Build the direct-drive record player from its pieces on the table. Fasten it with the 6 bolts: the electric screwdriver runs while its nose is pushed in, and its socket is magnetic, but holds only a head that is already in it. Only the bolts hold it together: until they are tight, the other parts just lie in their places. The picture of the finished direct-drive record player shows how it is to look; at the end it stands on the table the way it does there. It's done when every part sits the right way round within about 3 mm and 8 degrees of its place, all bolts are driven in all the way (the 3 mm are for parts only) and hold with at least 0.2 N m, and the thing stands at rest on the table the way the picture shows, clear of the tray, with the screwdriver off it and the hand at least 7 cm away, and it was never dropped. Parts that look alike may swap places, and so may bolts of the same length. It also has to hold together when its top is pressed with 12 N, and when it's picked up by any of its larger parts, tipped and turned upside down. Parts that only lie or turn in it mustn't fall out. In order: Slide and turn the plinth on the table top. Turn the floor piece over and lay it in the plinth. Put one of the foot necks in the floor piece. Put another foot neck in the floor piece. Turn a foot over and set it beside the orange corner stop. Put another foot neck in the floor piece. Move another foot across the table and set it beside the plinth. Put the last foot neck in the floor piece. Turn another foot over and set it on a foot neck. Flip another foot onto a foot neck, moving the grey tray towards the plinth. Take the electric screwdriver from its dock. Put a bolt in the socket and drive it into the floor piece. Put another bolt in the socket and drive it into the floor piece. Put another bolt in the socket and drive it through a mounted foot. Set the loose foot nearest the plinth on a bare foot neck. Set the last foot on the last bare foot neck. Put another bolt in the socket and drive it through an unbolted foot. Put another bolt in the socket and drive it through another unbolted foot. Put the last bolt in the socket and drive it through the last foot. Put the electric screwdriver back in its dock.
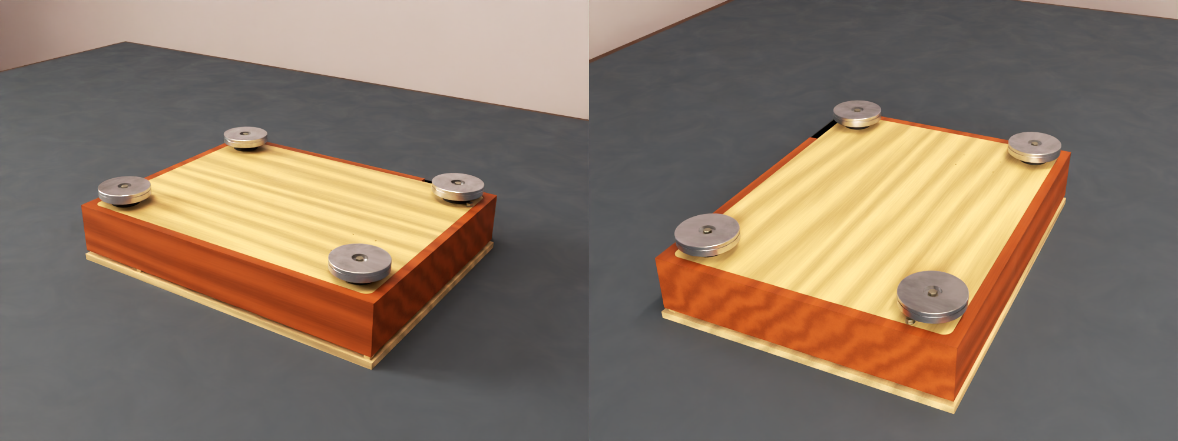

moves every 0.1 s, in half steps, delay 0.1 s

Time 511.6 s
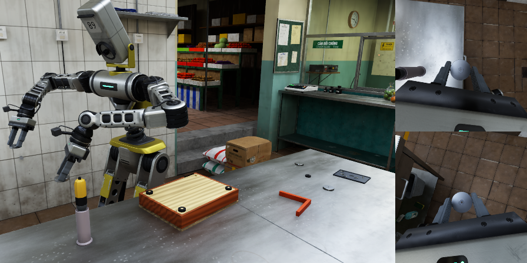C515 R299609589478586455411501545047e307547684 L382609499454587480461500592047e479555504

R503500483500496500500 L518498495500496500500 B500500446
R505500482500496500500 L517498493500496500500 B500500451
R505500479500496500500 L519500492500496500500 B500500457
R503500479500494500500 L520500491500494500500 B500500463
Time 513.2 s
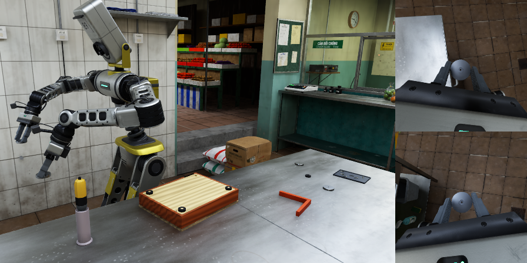C515 R296609603473587458417501555047e317553698 L368609504452587486472500596047e464552496

hold
L500500500
L500500500
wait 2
B498500500
B492500500
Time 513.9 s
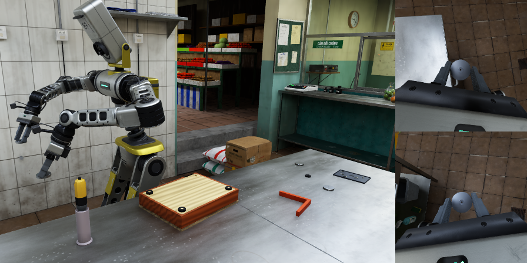C515 R296609603473587458417501555047e317553698 L369609504452587486472500596047e465552496

B482500499
B472500499
R502498503 B463500499
B454500499
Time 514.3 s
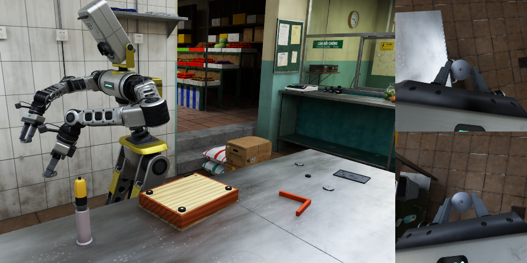C515 R303609609473587458417501555047e327553705 L376609510452587486472500596047e473552503

L499498503 B447500499
L499498503 B441500498
R499498503 B437500498
B434500498
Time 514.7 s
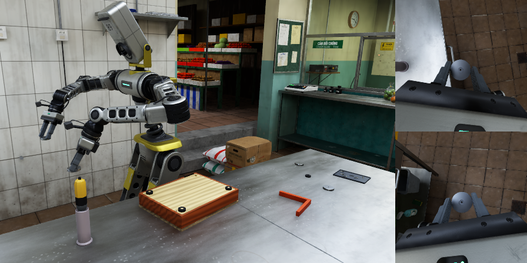C515 R322609624473587458417501556047e347553720 L394609524452587486473500596047e493552517

B433500498
B433500498
B434500498
B437500498
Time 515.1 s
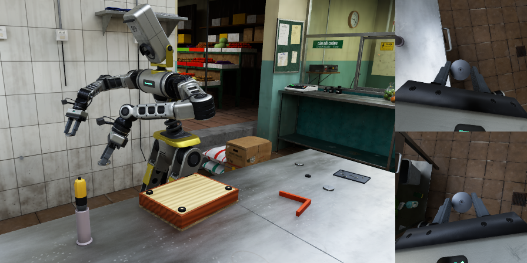C515 R346609642472587458417501556047e372553738 L417609542452587486473501596047e516552534

R502500499 B441500498
B447500499
B454500499
L501500497 B462501499
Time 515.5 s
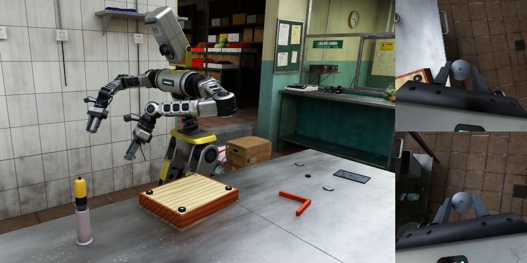C515 R367609657472587458418500557047e392553752 L437609557452587486474501596047e535552548

B470501499
B480500499
L498502501 B490499500
R498502497 L497502499 B498500503
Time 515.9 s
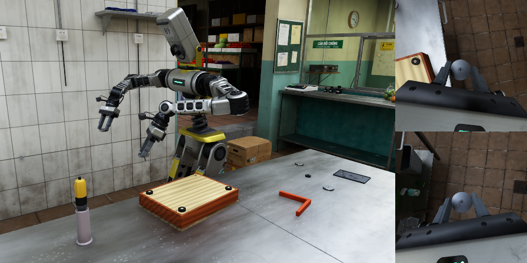C515 R377609664472587459418500557047e400553758 L447609563452587486474501597047e543552553

R498502489500498500500 L505502497500498500500 B501500509
R501500480500496500500 L518500490500496500500 B501500518
R504498473500494500500 L527500489500494500500 B499500528
R508498468500492500500 L533500488500492500500 B499500537
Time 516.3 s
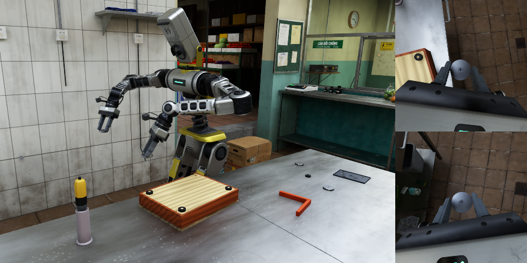C515 R377609656475587457415501552047e394555749 L454609560453587483468501595047e552551556

R508500466500492500500 L533500488500492500500 B499500545
R509500467500494500500 L531500489500492500500 B500500552
R510500472500494500500 L530500492500494500500 B500500559
R511498473500494500500 L530500494500494500500 B500500565
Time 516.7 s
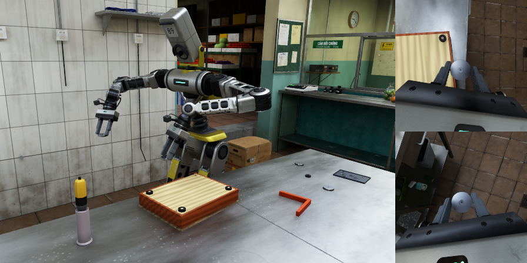C515 R384609632484587453406501534047e382557725 L478609553457587474450501586047e576549569

R512498475500494500500 L527500497500494500500 B500500570
R510500479500494500500 L523500499500494500500 B500500574
R509500484500496500500 L520500501 B500500577
R511500488498496501500 L516500502500496500500 B500500580
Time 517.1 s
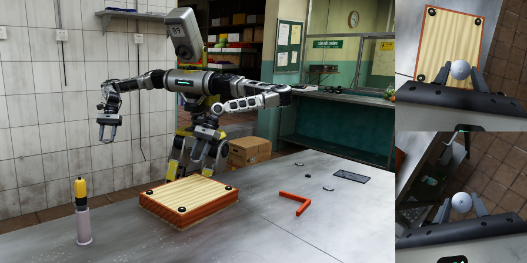C515 R400609602497587450400501508047e375558693 L511609551465587464429501570047e602547592

R509498492 L513500501 B500500581
R506500494500498500500 L508500502 B500500581
L503500501 B500500579
R498500501 L497500499 B500500577
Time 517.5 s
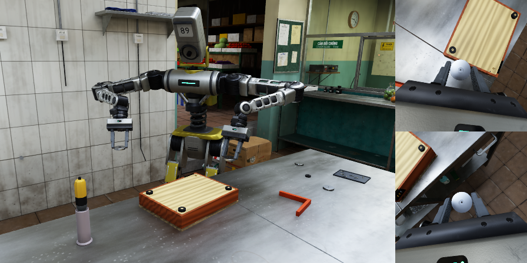C515 R423609578510587451402501482047e376559659 L544609558476587456413501550047e621546621

R494500506500502500500 L493500497 B500500574
R490500507 L492498496500502500500 B500500570
R487500506500504500500 L488498493500504500500 B500500564
R484500508500504500500 L483500490500504500500 B500500558
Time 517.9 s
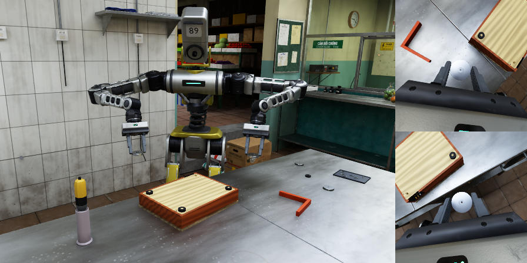C515 R446609564520587454408501462047e382558634 L569609569485587452405501530047e630547645

R481500511500504500500 L479500487500504500500 B500500551
R476498511500506500500 L479498487500506500500 B500500544
R473498511500506500500 L477498484500506500500 B500500536
R471500510500508500500 L475500481500506500500 B500500527
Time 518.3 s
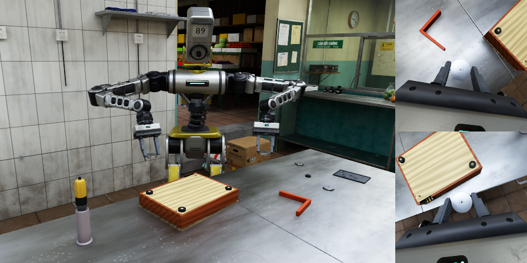C515 R458609559524587456412500452047e386557622 L580609577491587451402500520047e632549658

R469500511500508500500 L472500480500508500500 B500500517
R467500512500508500500 L471500479500508500500 B500500508
R467500512500508500500 L472500480500508500500
R472500512500506500500 L476500482500508500500
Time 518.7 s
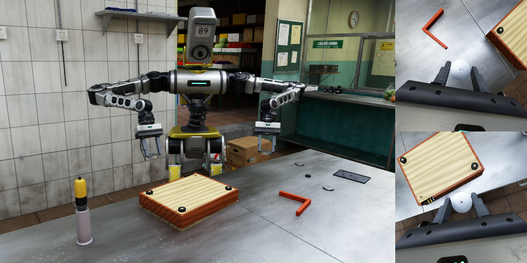C515 R457609559524587456412500453047e384555624 L579609576490587451402500521047e631552656

R481500508500504500500 L485500488
R492500503 L494500494
hold
R498500501 L497500499
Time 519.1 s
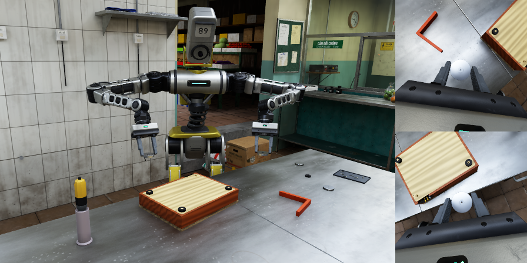C515 R454609560523587455410500456047e382554626 L576609574489587451403500523047e631552653

hold
hold
L501500502
L500500500
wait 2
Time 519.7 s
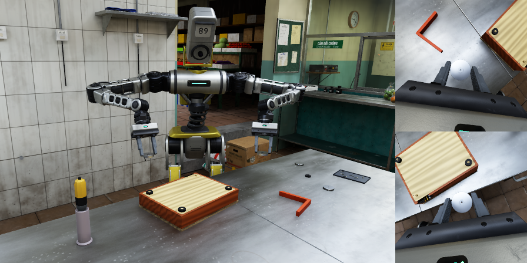C515 R453609561523587456410500456047e382554626 L575609574489587451403500523047e630553653

hold
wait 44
R508484502
R523462502
R550458503500498500500
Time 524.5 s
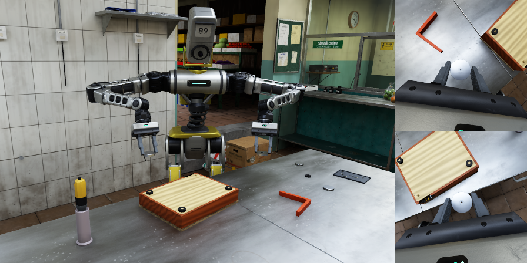C515 R456606561523587455411500455047e383554625 L575609574489587451403500523047e630553653

R577470506
R594486511500496500500
R598498513500496500500
R600502512500496500500e571522430
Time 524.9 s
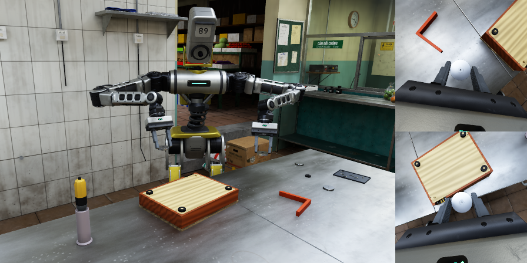C515 R475602563524587456412500453047e394559611 L575609574489587451403500523047e630553653

R600502509500496500500
R600502509500496500500
R600502512500496500500
R600500512499496498500
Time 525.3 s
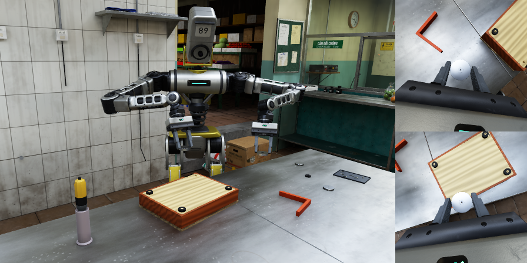C515 R497602565525587457413500450047e412563597 L575609574489587451403500523047e630552653

R602498511499496498500e593506459
R602496511500496500500
R600496512500496500500
R595508513499496498500
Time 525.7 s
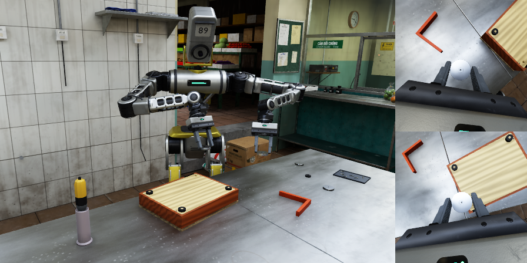C515 R519602568526587458415500448047e433564590 L575609574489587451403500523047e630552653

R591520513499496498500
R574546513
R553574510
R535590505
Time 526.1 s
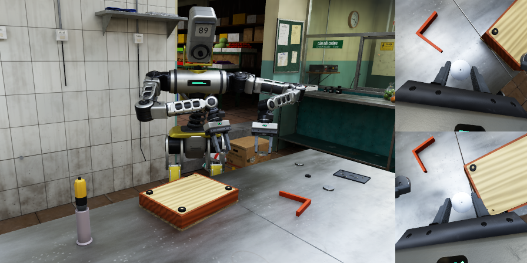C515 R535612570527587458415500447047e449570590 L575609574489587451403500523047e630552653

R524594503
R518596502
R517598503
R515590504
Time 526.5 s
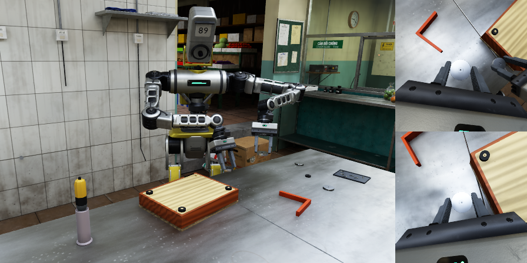C515 R540632571527587458415500447047e454579595 L575609574489587451403500523047e630552653

R512576504
R507556503
R505538504
R503524501
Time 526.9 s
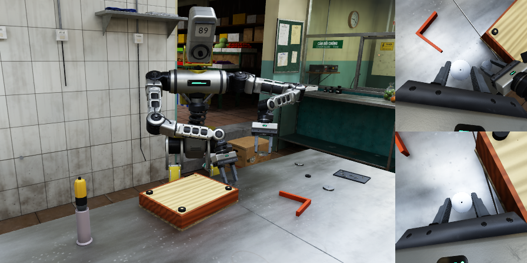C515 R542645571527587458415500447047e457584598 L575609574489587451403500523047e630552653

R503518501
R502512499
hold
hold
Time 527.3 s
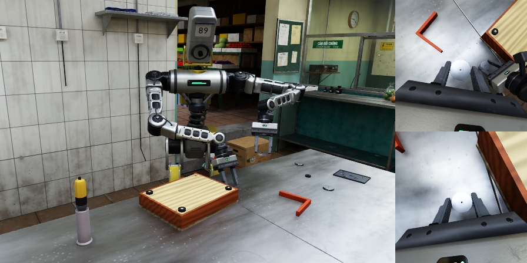C515 R543648571527587458415501447047e458585599 L575609574489587451403500523047e630552653

hold
hold
hold
hold
R500500500500500500514
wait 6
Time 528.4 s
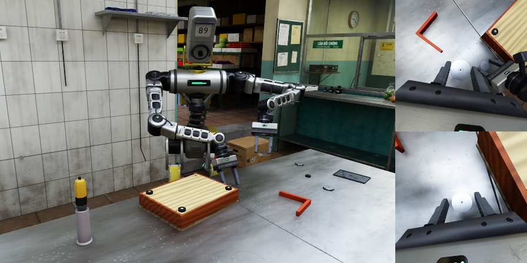C515 R543648571527587458415501447061e458585599 L575609574489587451403500523047e630552653

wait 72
R497486499e495490489 L498496494
R490456499 L493488478
R483428497 L489502466500498500500
R481408493 L488544457500496500500
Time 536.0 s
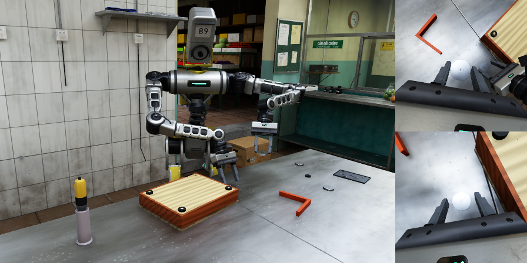C515 R541639571527586458415501447061e455582596 L574609570489587451403500523047e629554649

R481400496 L490580456500496500500
R481398496 L490590456
R471404496 L491588458497496499500
R451414495 L489590459
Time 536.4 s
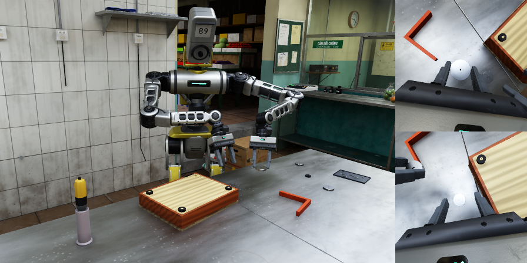C515 R536617570527586458415501447061e449573591 L572627560490587451402500520047e623563640

R427438492 L490588463500498500500e467538465
R406468489501504502500 L490576471500498500500
R396490488 L493558478
R395502487500504500500e398488523 L495542489
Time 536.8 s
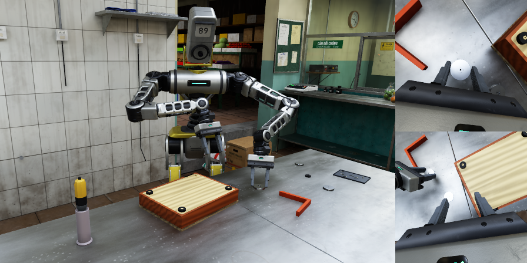C515 R517609568526587458415500448061e431568591 L569643553491587451402500519047e617571633

R395502484500504500500 L498526494
R395502484500504500500 L498518497
R393502485500504500500 L499512498
R393502488501504502500
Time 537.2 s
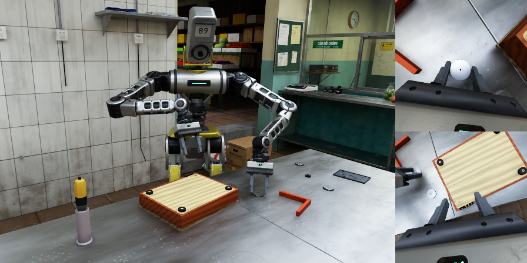C515 R494609565525586456413501450061e409565600 L569648552491587451402500519047e615573632

R392502491501504502500 L500502500
R394502489500504500500
R395500487500504500500
R395502484500504500500e437464567
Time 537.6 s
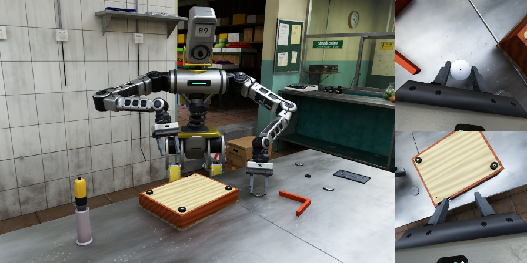C515 R470609563524586456412500453061e391559615 L569648552491587451402500519047e615573632

R406504486500504500500 Le501498497
R427500489500504500500
R451500492
R476502497
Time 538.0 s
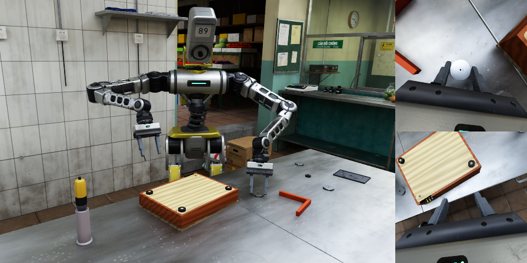C515 R454609560523586455411501455061e383553626 L569648552491586451402500519047e615573632

hold
hold
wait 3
L500502500500500500515
L500502500500500500514
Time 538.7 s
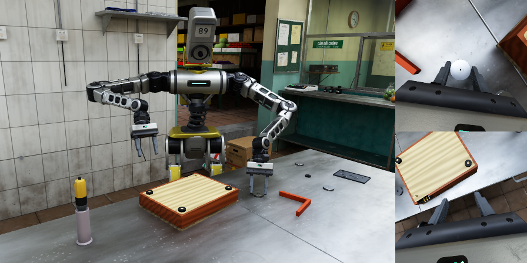C515 R453609560523586455411500455061e382553626 L569648552491586451402500519050e615573632

hold
hold
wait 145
L504492502
L516472506
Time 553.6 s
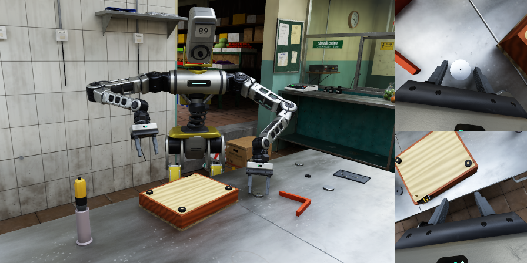C515 R453609560523586455411500455061e382553626 L569648552491587451402500519061e615572632

L534456508500502500500
L564462505500508500500
L588476501500512500500
L600488498500514500500
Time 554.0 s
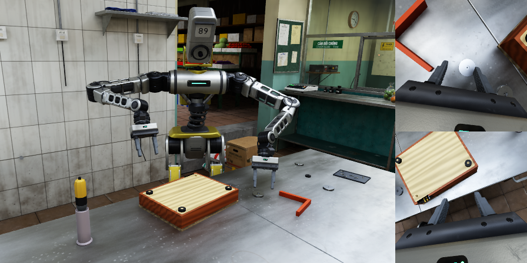C515 R453609560523586455411500455061e382553626 L580640554489586451403500523061e622566638

L600492495500514500500
L601494497500514500500
L602492501500514500503
L601494507500516500500
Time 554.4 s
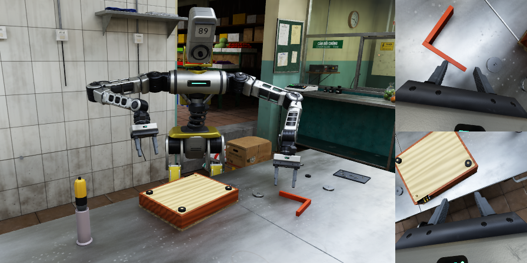C515 R453609560523586455411500455061e382553626 L602639553484587453405500532061e626562644

L594494521500516500496
L579496546500514500500
L563494568500514500500
L548494586500514500500
